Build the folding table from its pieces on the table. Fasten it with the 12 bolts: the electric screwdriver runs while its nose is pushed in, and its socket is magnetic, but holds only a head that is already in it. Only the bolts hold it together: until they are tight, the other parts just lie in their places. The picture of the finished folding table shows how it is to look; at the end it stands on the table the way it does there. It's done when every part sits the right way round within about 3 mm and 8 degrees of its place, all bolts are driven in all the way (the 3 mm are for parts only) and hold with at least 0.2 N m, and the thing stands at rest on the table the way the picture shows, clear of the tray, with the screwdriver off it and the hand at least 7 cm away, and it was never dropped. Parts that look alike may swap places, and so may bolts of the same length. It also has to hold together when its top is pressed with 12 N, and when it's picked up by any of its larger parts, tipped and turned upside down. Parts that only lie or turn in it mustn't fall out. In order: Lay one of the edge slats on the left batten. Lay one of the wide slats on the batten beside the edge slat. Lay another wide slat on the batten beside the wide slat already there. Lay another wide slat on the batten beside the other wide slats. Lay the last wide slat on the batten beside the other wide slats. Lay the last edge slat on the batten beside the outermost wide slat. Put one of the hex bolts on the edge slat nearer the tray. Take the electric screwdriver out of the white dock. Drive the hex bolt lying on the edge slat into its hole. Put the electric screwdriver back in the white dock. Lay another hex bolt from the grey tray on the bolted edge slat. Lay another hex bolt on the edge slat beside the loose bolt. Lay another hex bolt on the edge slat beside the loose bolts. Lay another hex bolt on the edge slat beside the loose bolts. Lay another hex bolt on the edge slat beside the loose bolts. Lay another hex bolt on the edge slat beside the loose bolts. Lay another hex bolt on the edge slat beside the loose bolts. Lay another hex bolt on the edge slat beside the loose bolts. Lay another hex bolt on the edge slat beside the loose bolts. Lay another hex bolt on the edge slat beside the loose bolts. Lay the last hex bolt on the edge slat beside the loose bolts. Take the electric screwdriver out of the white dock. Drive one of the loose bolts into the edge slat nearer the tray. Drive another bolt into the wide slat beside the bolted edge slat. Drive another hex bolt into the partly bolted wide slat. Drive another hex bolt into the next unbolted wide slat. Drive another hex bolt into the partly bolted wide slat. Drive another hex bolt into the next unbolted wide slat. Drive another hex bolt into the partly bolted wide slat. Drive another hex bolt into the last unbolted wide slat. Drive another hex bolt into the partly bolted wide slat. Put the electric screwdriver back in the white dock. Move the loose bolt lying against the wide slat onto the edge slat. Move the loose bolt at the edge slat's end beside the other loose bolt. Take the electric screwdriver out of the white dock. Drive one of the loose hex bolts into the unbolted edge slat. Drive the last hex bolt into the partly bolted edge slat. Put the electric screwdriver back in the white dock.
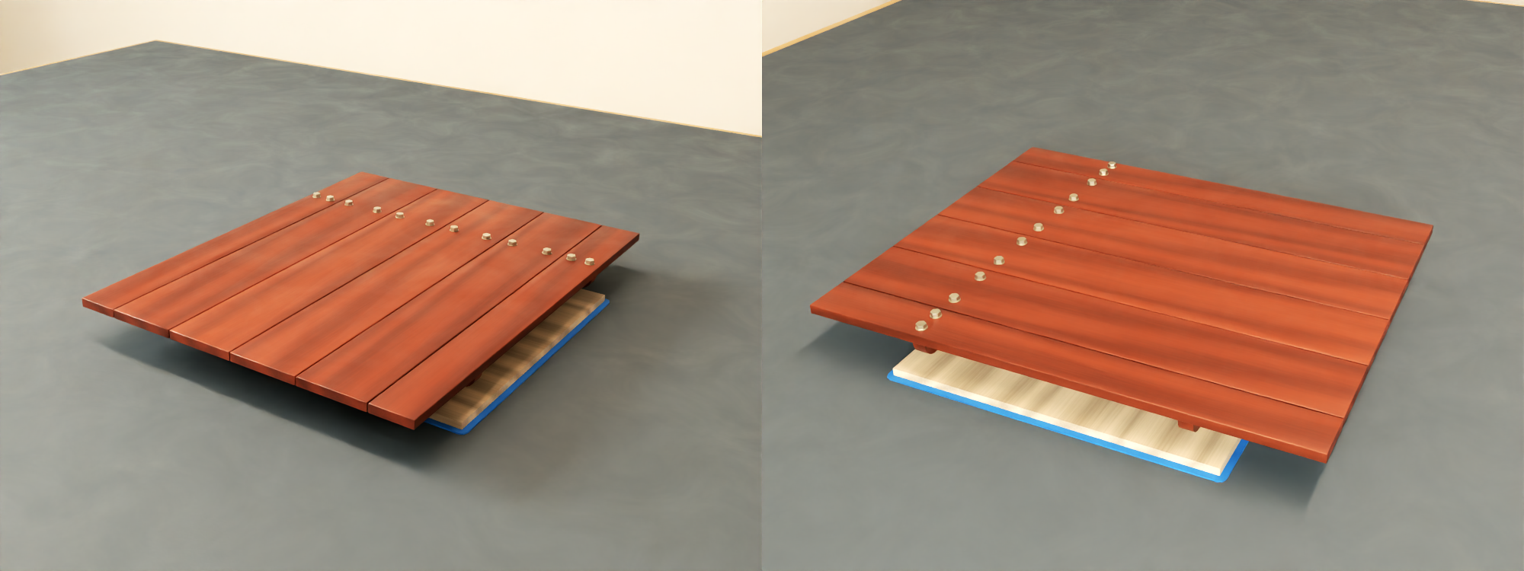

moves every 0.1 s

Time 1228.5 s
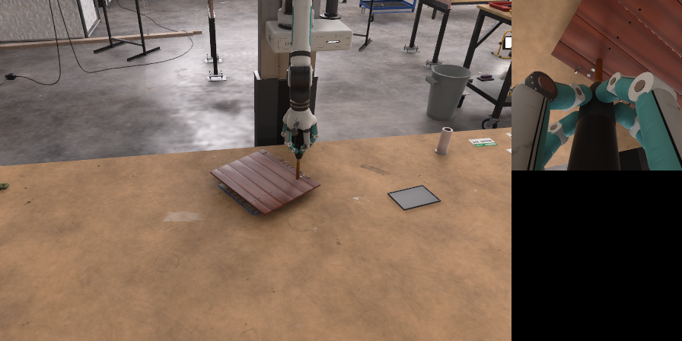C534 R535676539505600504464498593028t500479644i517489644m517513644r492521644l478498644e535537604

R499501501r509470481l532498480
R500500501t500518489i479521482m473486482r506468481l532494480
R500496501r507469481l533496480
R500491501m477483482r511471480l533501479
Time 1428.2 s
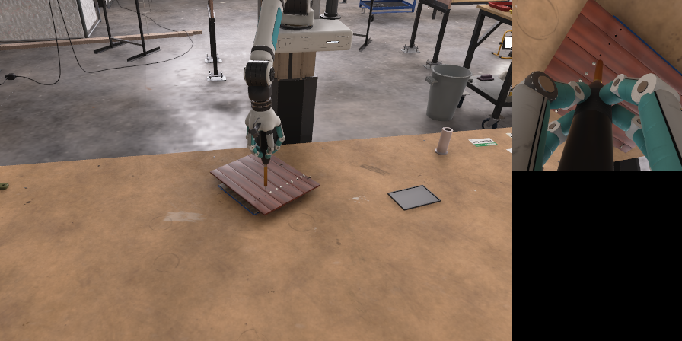C534 R505668517508600500464503593025t500477646i519492644m513513644r491518644l477496645e520547600

R500511501r514474479
hold
hold
hold
Ri475509483
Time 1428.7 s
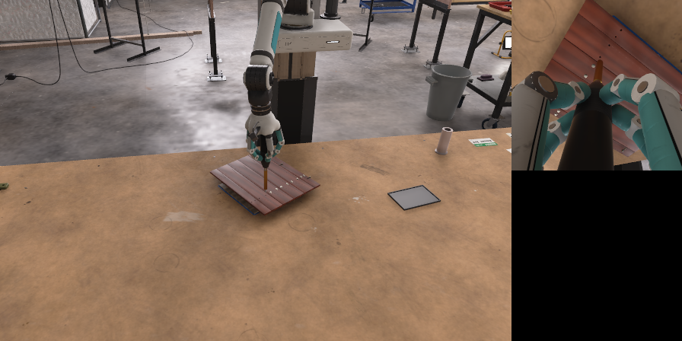C534 R505670517508600500464503593025t500477646i519492644m513513644r491518644l477496645e520549599

hold
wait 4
R500500500
R500502498
R500502499
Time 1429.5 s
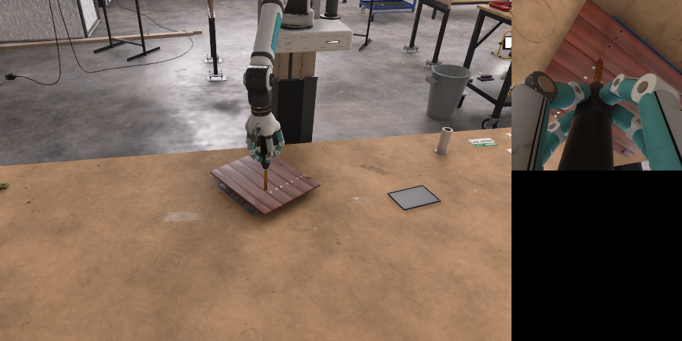C534 R505671517508600500464503593025t500477646i519492644m513513644r491518644l477496645e520550599

R500501500
R500501501
R500502501
R500503502
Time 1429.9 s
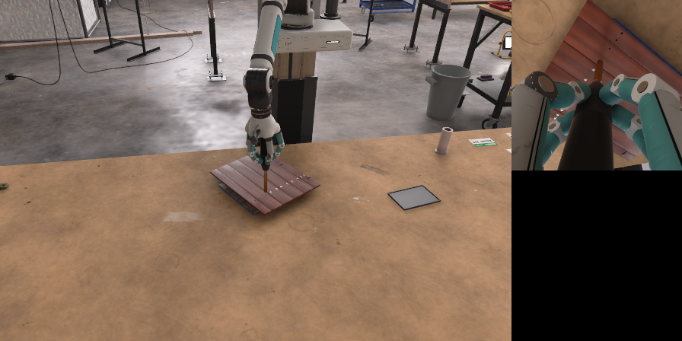C534 R505672516508600500464503593025t500477646i519492644m513513644r491518644l477496645e520551598

R500502502
R500502502
hold
Rm483481483
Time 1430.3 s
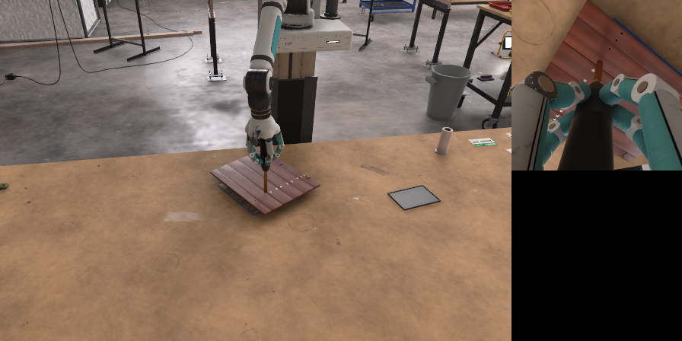C534 R505673516508600500464503593025t500477645i519492644m513513644r491518644l477496645e520552598

Rl533504477
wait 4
R500499502
R501497502
R501497502
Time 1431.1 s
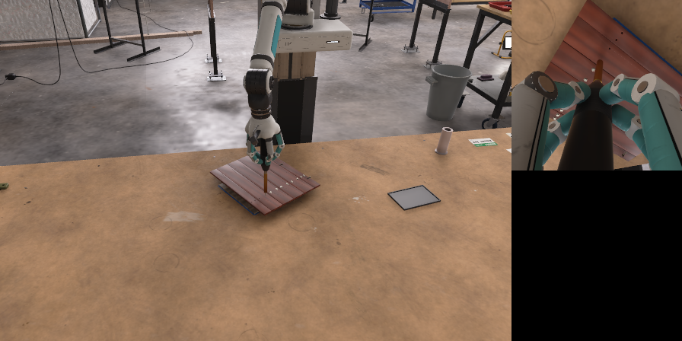C534 R506673516508600500464503593025t500477646i519492644m513513644r491518644l477496645e520551598

Rl533505477
R500498502
R500499503
R500500502
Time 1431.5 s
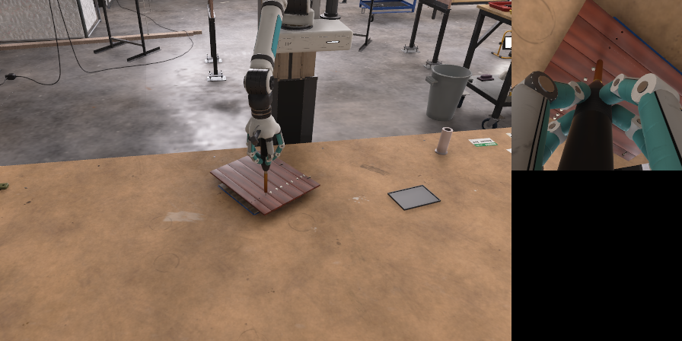C534 R506673517508600500464503593025t500477646i519492644m513513644r491518644l477496645e520551598

R500501501
hold
hold
hold
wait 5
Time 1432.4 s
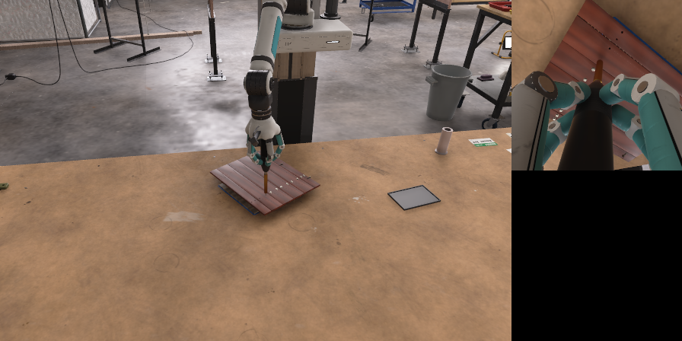C534 R506673517508600500464503593025t500477646i519492644m513513644r491518644l477496645e520551598

R500500502
R500504502
R500506502
R500504502
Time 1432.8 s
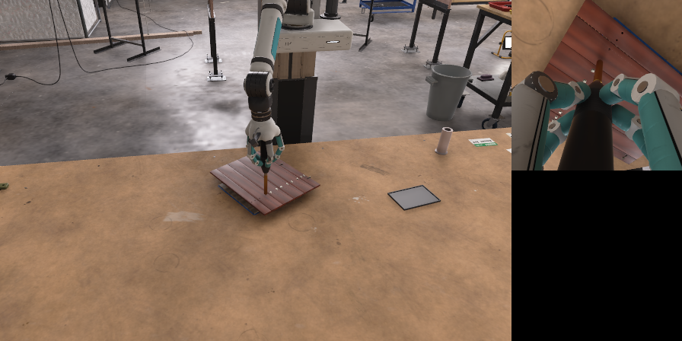C534 R505675517508600499464503593025t500477646i519492644m513513644r491518644l477496645e520552598

R501505502
R501505502
hold
R500504502
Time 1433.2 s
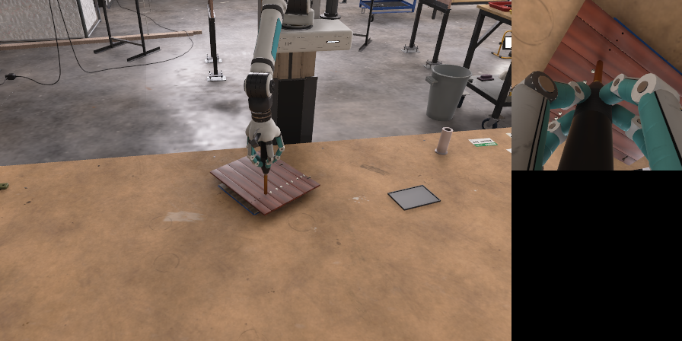C534 R506675517507600499464503593025t500477645i519492644m513513644r491518644l477496645e520553598

R500505503
R500506503
R500506503
R500507503
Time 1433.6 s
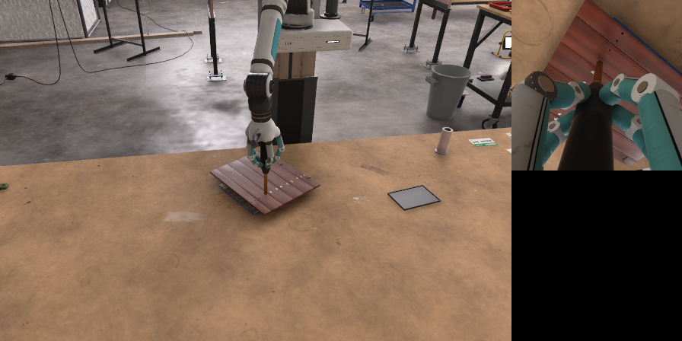C534 R505676517508600499464504593025t500477645i519492644m513513643r491518644l477496645e520553598

hold
R501507503r514474480
R501508503
hold
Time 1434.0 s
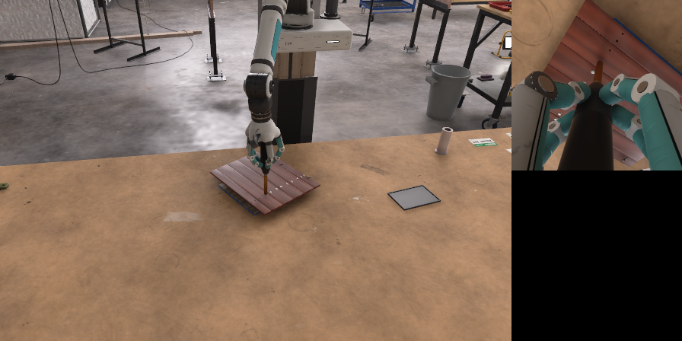C534 R506676517508600499464504593025t500477645i519492644m513513643r491518644l477496645e520553597

R500509504
R501510504
Ri474510482m482480481r514475481l531505480
R501510503
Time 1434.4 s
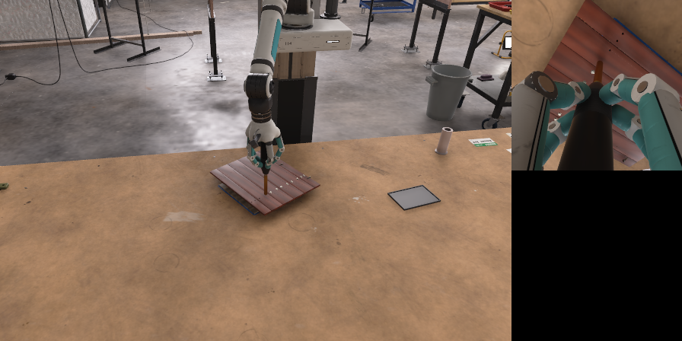C534 R506676517508600499464504593025t500477645i519492643m513513643r491518644l477497645e520553597

Rm482480482
R500511504
hold
R501512504
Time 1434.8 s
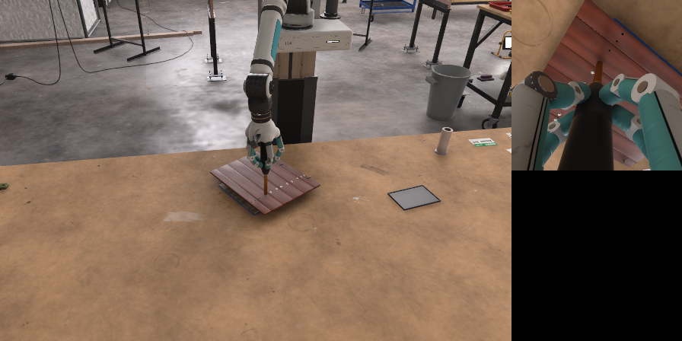C534 R505676517508600499464504593025t500477645i519492643m513513643r491518644l477497645e520553597

R501512504
R501513504
hold
R501514505
